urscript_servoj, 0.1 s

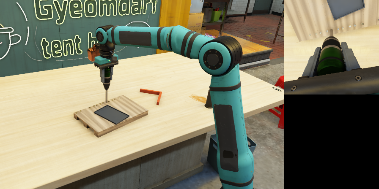R joints -14 14 86 0 79 8, 779 180 166, 1 0 -100, -11 99 0, 38. Base. Camera -257 784 725, 68 -56 -47, -60 -80 7
servoj([-0.2465, 0.2457, 1.5032, -0.0048, 1.3844, 0.1353])
rq_move(168)
set_base([0.000, 0.000, 0.0000])

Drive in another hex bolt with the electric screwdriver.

servoj([-0.2473, 0.2476, 1.5064, -0.0064, 1.3824, 0.1372])
rq_move(205)
